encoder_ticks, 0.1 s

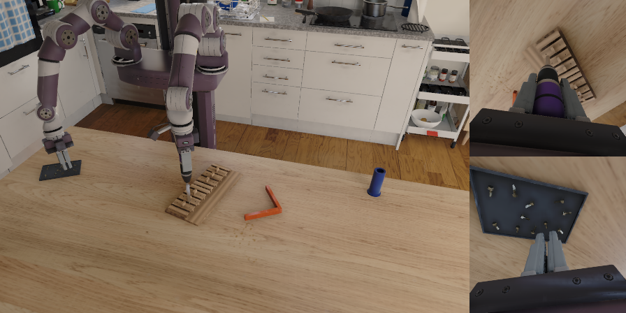R joints 21 43 53 61 31 22 -101, 463 -293 38, 12 16 -98, -78 62 0, 8. L joints 6 43 22 66 0 49 114, 551 241 202, 0 0 -100, -86 -50 0, 36. Torso joints 765. Base. Camera 1396 602 876, -79 -19 -58, -23 97 0
2282,2534,2653,2747,2402,2301,902,8,2116,2534,2303,2803,2045,2601,3350,36,765,0,0,2048

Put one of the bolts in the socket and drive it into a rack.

2282,2533,2654,2747,2404,2301,900,9,2111,2547,2300,2792,2045,2599,3354,26,765,0,0,2048
